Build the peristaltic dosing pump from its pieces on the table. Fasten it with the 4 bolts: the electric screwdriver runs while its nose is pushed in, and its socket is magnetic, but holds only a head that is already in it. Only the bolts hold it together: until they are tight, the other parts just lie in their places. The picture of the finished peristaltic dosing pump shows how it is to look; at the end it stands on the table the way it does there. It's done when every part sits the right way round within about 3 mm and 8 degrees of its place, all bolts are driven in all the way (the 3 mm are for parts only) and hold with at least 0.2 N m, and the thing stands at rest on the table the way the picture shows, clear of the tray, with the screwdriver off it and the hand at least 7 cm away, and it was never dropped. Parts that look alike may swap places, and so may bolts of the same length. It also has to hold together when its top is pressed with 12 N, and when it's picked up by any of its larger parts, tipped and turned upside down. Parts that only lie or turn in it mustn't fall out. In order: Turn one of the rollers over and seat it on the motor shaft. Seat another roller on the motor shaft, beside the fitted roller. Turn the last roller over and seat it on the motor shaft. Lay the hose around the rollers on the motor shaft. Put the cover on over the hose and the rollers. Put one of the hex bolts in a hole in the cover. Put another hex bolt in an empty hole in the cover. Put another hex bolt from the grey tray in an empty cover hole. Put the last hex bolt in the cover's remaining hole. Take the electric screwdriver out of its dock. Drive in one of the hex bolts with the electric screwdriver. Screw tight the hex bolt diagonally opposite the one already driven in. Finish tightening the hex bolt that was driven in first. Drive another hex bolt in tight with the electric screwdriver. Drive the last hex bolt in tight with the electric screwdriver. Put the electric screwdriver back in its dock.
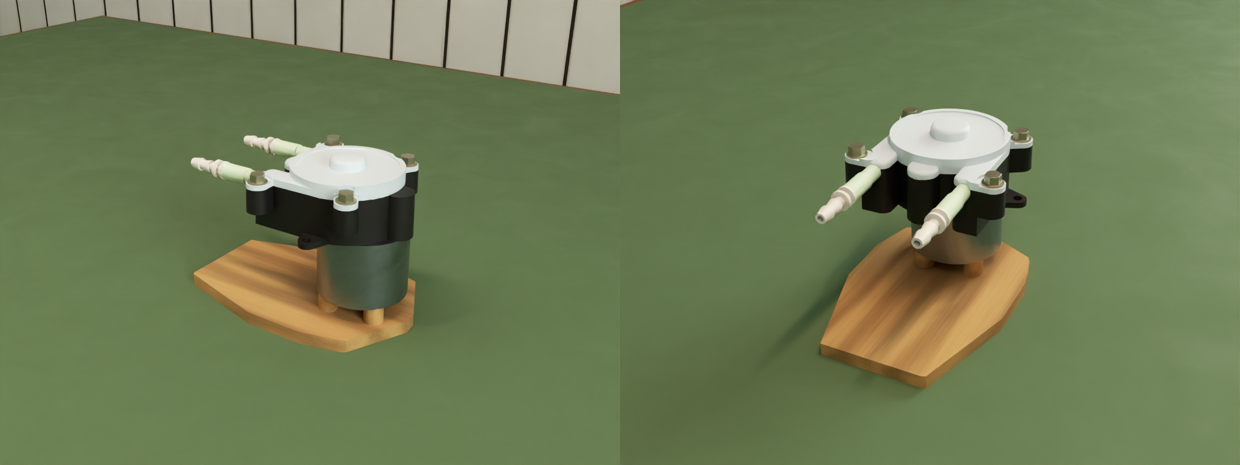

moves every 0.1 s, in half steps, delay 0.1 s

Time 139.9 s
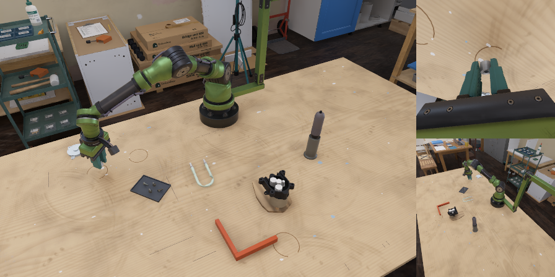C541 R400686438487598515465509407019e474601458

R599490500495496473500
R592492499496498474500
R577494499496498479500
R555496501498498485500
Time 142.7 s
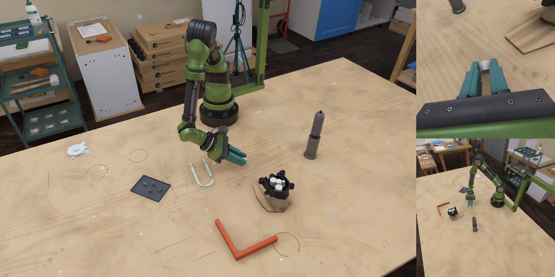C541 R527690440584554493491502400019e493586465

R514518500497500495507
hold
hold
hold
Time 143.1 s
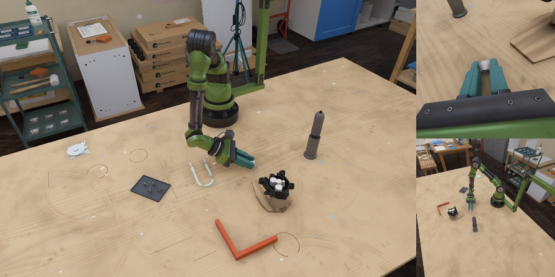C541 R532693440587549493491500400019e492590461

hold
hold
R500500500500500504500
R498500501501500509500
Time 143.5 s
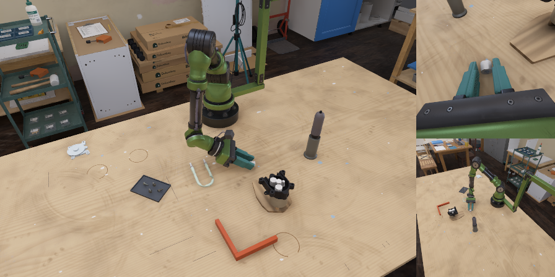C541 R532693440587550492491500400026e492590461

R498500501502502518500
R500500500503502527500
R502500499503500531500
R501500502502498534500
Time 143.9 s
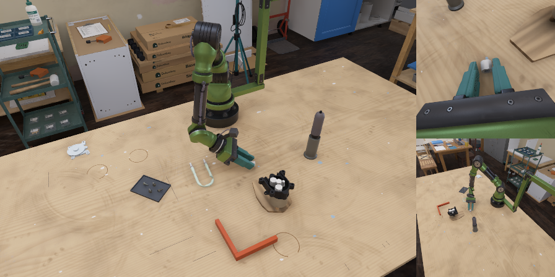C541 R531693440579561492491500400026e498585465

R501500502503500536500
R500502500503500536500
R500502500503500536500
R500502500503500536500
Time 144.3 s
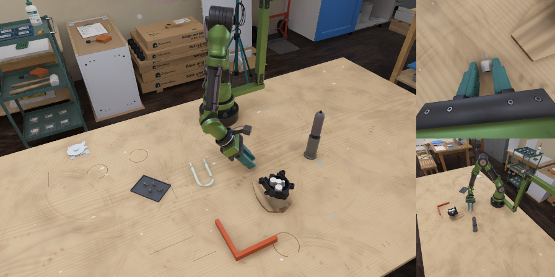C541 R532694440561579495491500400026e508578474

R500502500503500536500
R502502499503502536500
R503500501502502537500
R501500502502500537500
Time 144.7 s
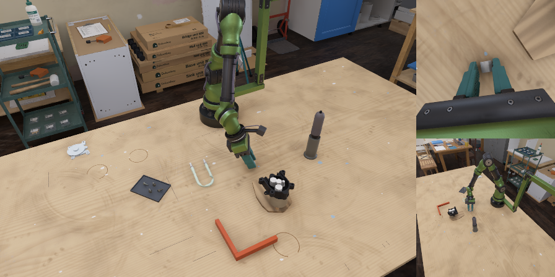C541 R532694440537593496491500400026e516574482

R500502500503500536500
R500502500503502536500
R502502499503502536500
R503502501504502537500
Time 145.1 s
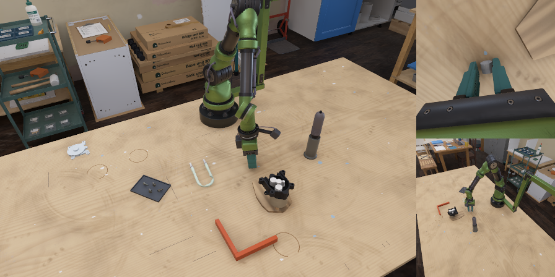C541 R532694440510599498491499400026e527574487

R503500501503502536500
R500500500503500536500
R499502498503500536500
R502502499502500537500
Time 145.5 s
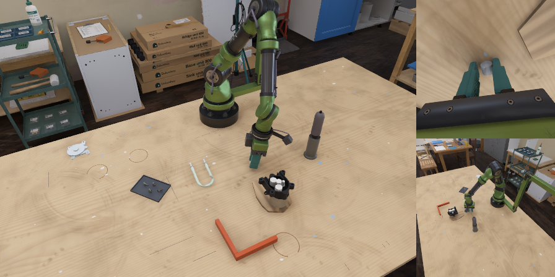C541 R532695440483599501491499400026e542580492

R502502499501500535500e569546520
R500500500501500532500
R500500500501500525500
R500500500502500518500
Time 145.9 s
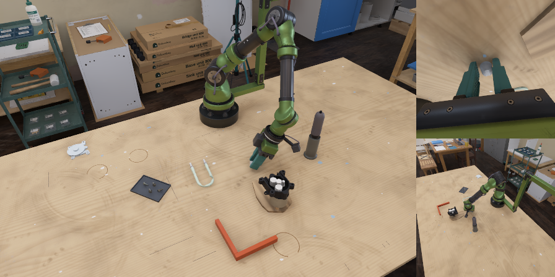C541 R532695440458591502491498400026e556589496

R500500500502500511500
hold
hold
R500500500500500500486
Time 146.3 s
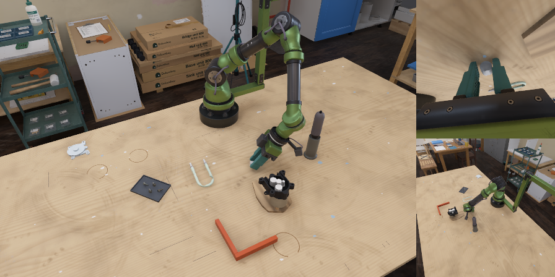C541 R532695440450586503491498400026e560593496

hold
hold
hold
hold
hold
hold
hold
R500500500500500500490
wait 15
R500500500501500497500
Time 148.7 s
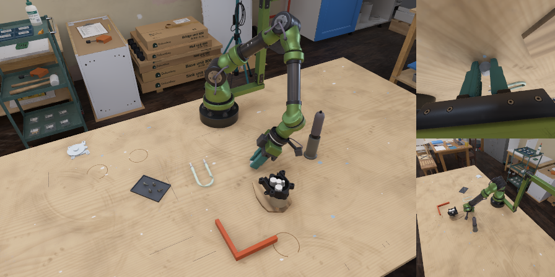C541 R532695440450586503491498400020e560593496

R501496502500500493500
R499492503499500487500
R498488501498500478500
R500490500498500471500
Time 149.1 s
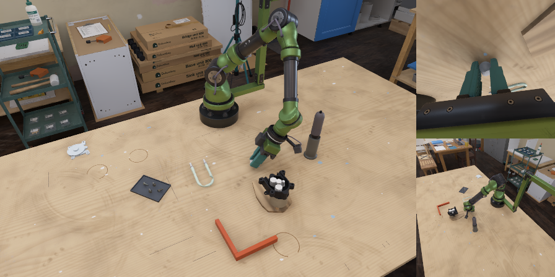C541 R532694440457590502491498400020e557590496

R498494501498500466500
R498498501497500464500
R500498500497500464500
R502498499498500463500
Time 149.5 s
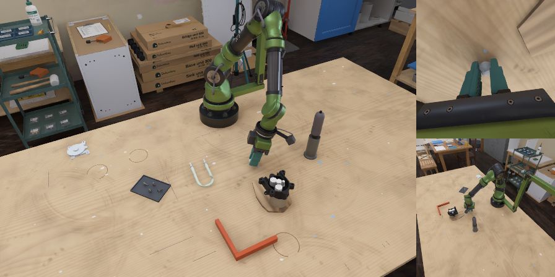C541 R532692440481598500491498400020e544580494

R502496499498500463500
R500496500497500464500
R498498501497500464500
R497498499497500464500
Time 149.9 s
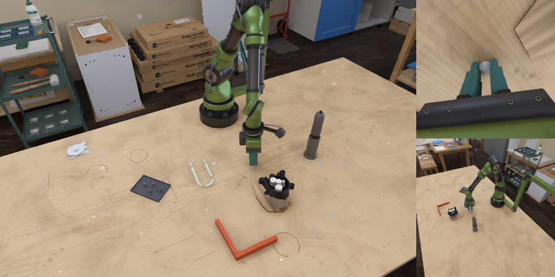C541 R532692440509600498491499400020e530574491

R499498498497498464500
R500500500497498464500
R500500500498500463500
R500500500498500463500
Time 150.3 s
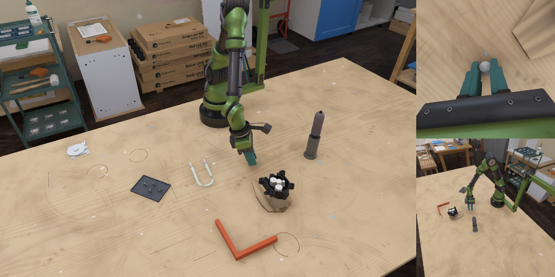C541 R532691440535594496491499400020e518573486

R500500500497498464500
R498500501497498464500
R498500501497500464500
R500500500497500464500
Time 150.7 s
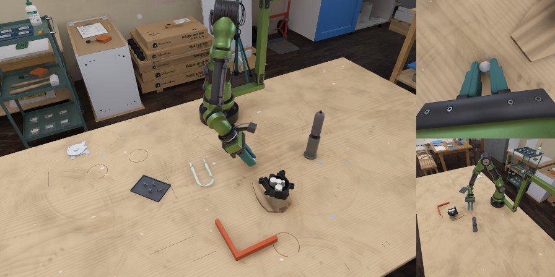C541 R532691440559580495491500400020e510575478

R500500500497498464500
R498502501497498464500
R497506499496500467500
R499508498496500472500
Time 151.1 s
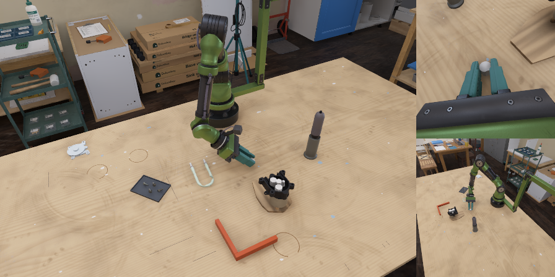C541 R532692440579562493491500400020e502582468

R500508500499500479500
R498508501499500487515
R498506501499500494513
hold
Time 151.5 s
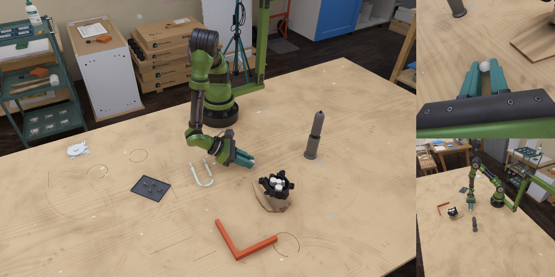C541 R531693440586550492491500400020e494589461

hold
R500498500501500502500
R500490500501498506500
R501484502501498513500
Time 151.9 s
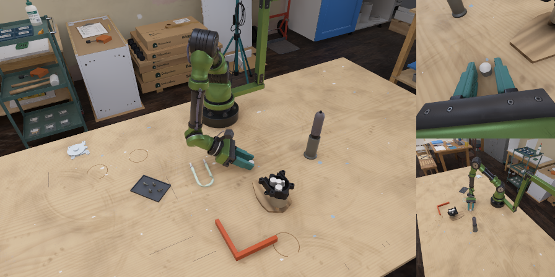C541 R531693440586550492491500400033e494590461

R503488501500496523500
R504492500499494532503
R504494500499494536500
R504496500500492538505
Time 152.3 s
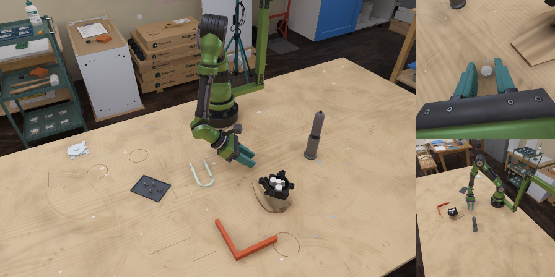C541 R532690440575566495495498400033e501582468

R503496501502492537500
R503496501502492537506
R503496501502492534500
R503496501502492529500
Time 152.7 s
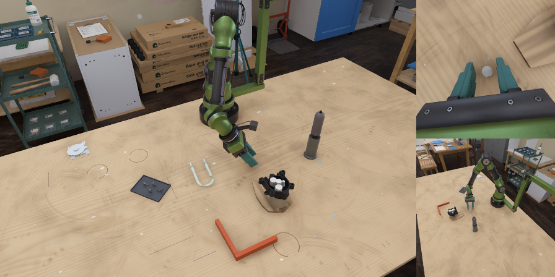C541 R533690441554584500502499400039e511575479

R503498501502494522500
R503498498500496514500
R502500499500498507500
hold
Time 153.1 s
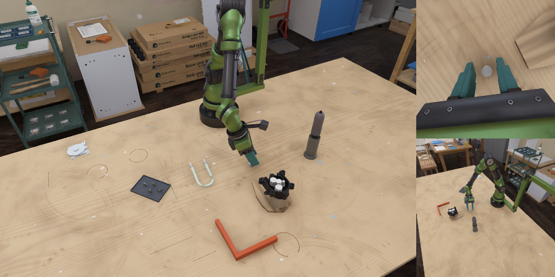C541 R533689440541591502506500400039e515573483

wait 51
R500500500500500500497
R498506501500496500507
R497514502500490500504
R497516502500488500500
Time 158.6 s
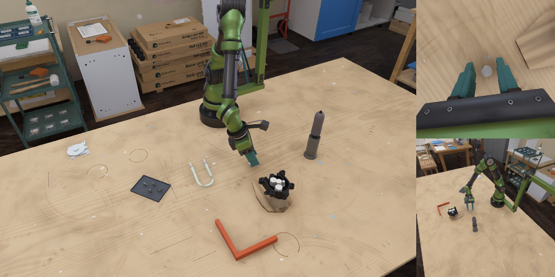C541 R533690441540591503507500400039e515573483

R498514501500490500500
R497508499500494500500
hold
R500500500
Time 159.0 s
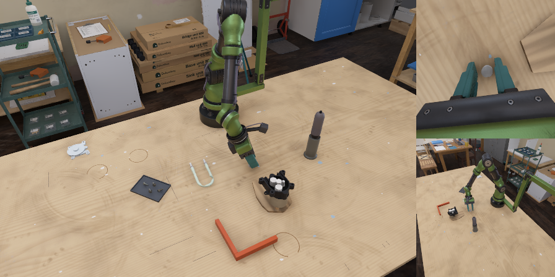C541 R532693441540591506514500401033e516575480

R500500500500500500479
hold
hold
hold
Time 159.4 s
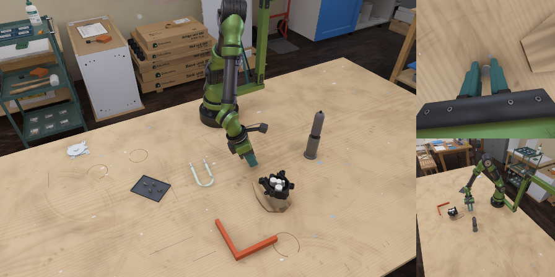C541 R532693441540591506514500401020e516575480

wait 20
R502488499
R504472495
R507454489500498500500
R509436480500496500500
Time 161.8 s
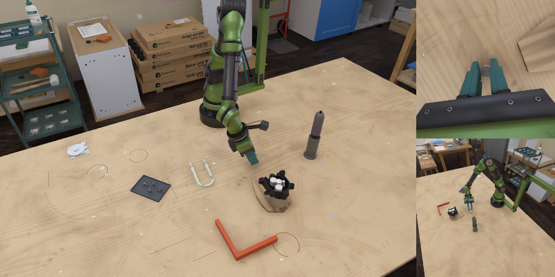C541 R533689440540591506515500401020e516574482

R511434479500496500500
R509446480500496500500
R509458480500496500500
R509464480500496500500
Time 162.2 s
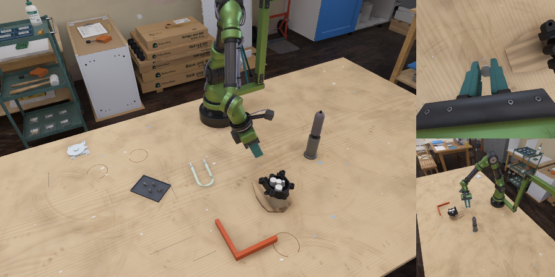C541 R535676436540591507518500402020e514571489

R514462473500496500500
R521454458500494500500
R529456444500490500500
R532466435500488500500
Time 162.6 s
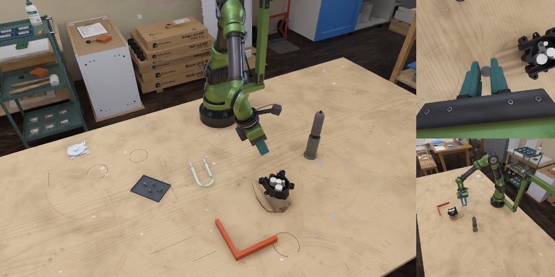C541 R539666428539592509522500402020e515571489

R529480441500488500500
R524492455500492500500
R521500461499494498500
R521504461499494498500
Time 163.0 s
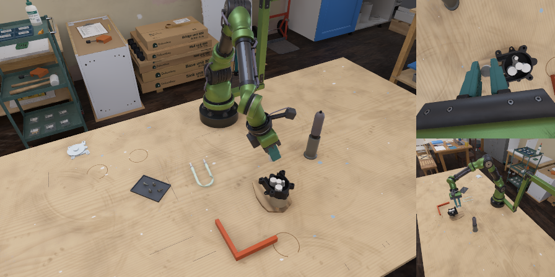C541 R545662416538592512529500404020e519576480

R524506452500492500500
R527510441500490500500
R521516451499492498500
R513518471499496498500
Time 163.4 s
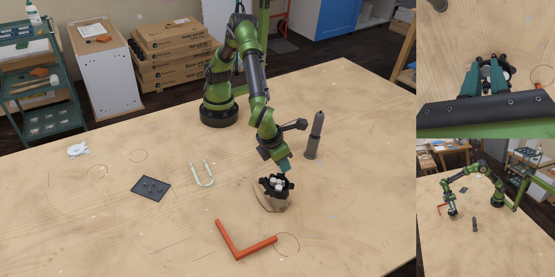C541 R550664405538591515536501407020e522583470

R506514487
hold
hold
hold
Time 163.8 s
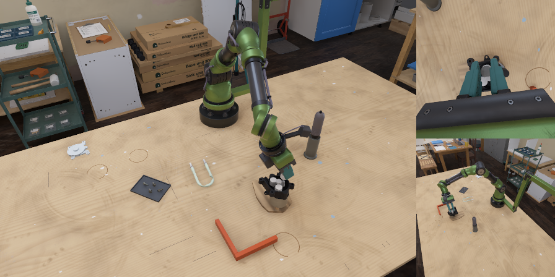C541 R551667403538591515537500407020e523586466

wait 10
R502504499500498500500
R502508499
R500508500
R500508500
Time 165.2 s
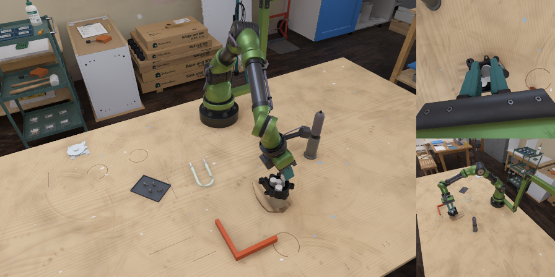C541 R551668403538591515537500407020e523587466

R502510499
R500510500
R500510500
R500510500
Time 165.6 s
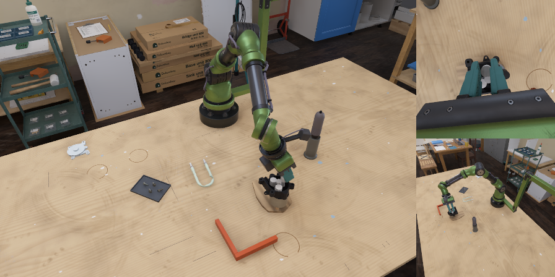C541 R551670402538591515537500407020e523587465

R500512500
R500512500
R500510500
R500510500
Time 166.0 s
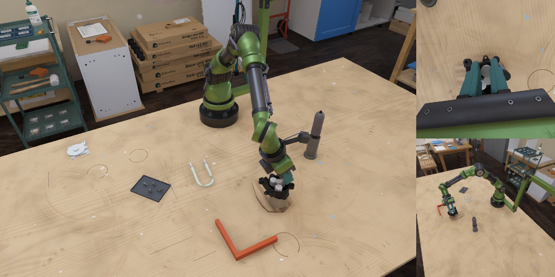C541 R552672402538591515537500407020e524588465

R501510502
R501508502
R501504502
hold
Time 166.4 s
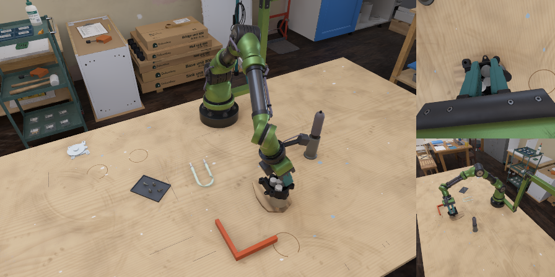C541 R552674402538591515537500407020e524589464

hold
R501502502500500500500
hold
R501500502
R501500502500500500514
R501500502500500500504
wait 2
R500498500
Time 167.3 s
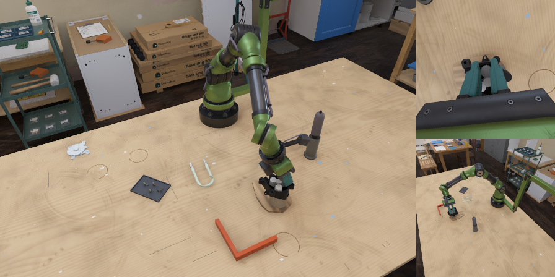C541 R552674403538592514537499407023e524589465

R500484500
R499468498
R499462498
R500466500
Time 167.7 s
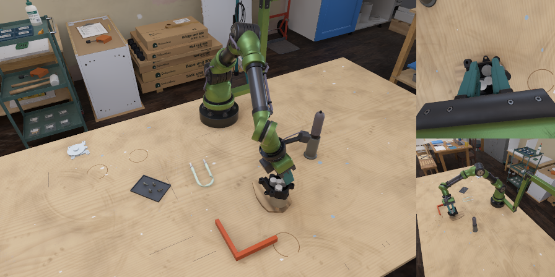C541 R552671403538591514537499407024e524588465

R500480500
hold
hold
hold
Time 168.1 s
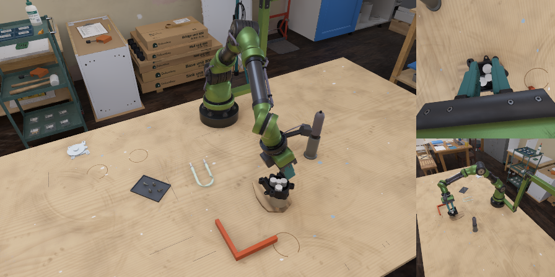C541 R552666402538591514537499407024e523586467

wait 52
R498496501501500502504
R492490503502504503500
R484490508503512505505
R469496515507520507500
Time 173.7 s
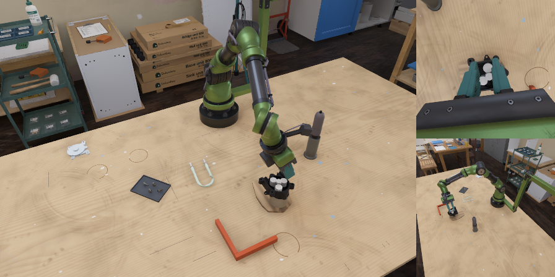C541 R551665403537592515536500407028e523586467

R455502519509528511506
R447510524508536514500
R443512526508538514505
R441512527510538515500
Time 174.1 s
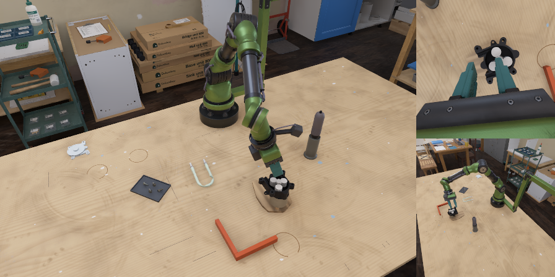C541 R542666407533594513516508402035e522582471

R441512527508540516505
R444512528507540515500
R444512528507540515505
R441514527507540515500
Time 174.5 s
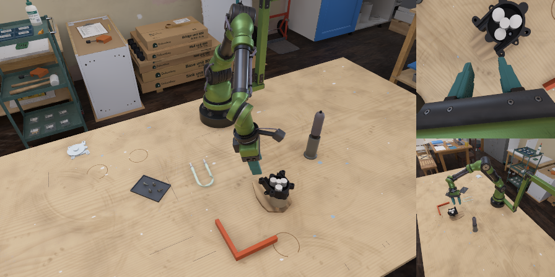C541 R529668413526596509485514402045e521578477

R441514527506540513505
R440514528506540513500
R441514527504540514505
R441514527501540513500
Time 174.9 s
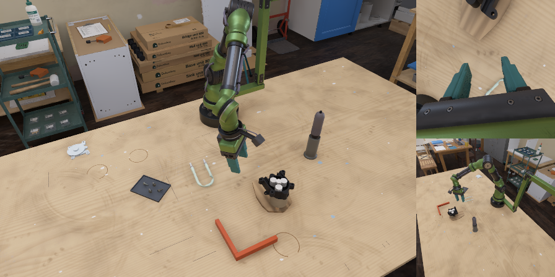C541 R516671419518598507454515413055e521576480

R443514526503540512505
R443512526503540512500
R443512526500540512505
R444512528497540511500
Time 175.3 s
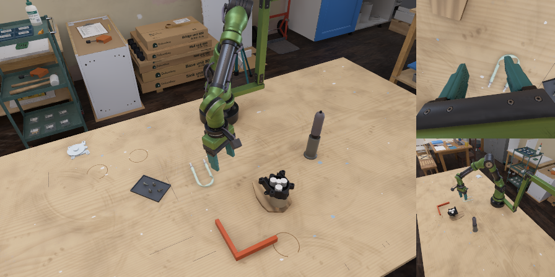C541 R503674425510599504428511431065e520574483

R444512528499540510505
R447512524499538510500e509502499
R453510520499532510500
R469508515500522507500
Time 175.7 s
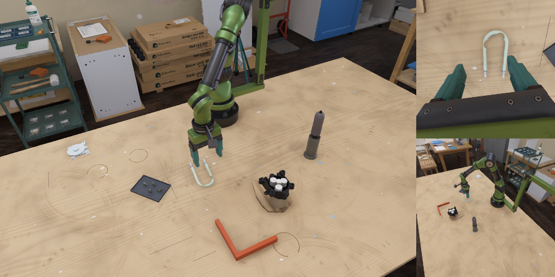C541 R491677430504600501410504456075e520574485

R482506509499514503500
R490502504
R497500502499502503504
R500500500
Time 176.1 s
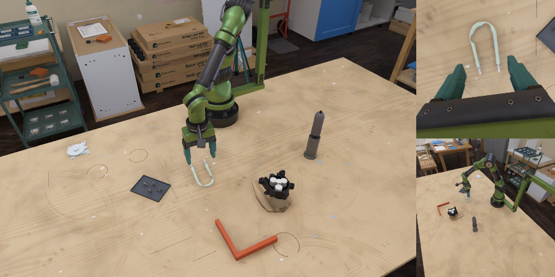C541 R486678432501600500406501467075e521574484

R502500499500500500500
hold
R500500500500500500497
hold
hold
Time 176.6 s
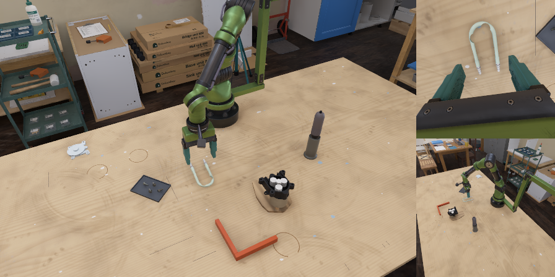C541 R486678432500600500405500468079e521574484

R500500500500500500507
R500500500500500500514
hold
hold
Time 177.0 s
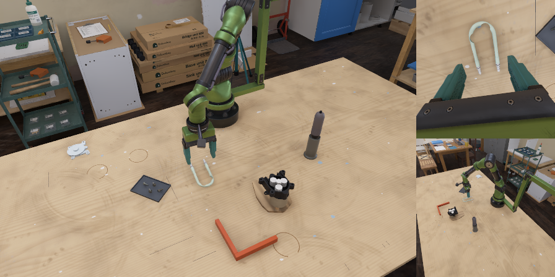C541 R486678432500600500405500468077e521574484

R500500500500500500492
hold
hold
hold
hold
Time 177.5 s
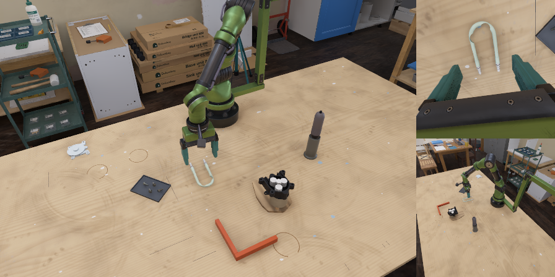C541 R486678432500600500405500468083e521574484

hold
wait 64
R498504501
R499514506
R497526511
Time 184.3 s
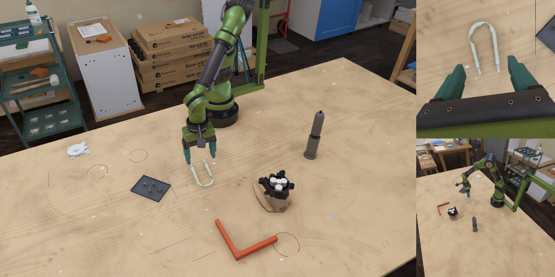C541 R486679433500600500405500468076e521574484

R495542515
R493554519
R494558518500502500500
R496552512
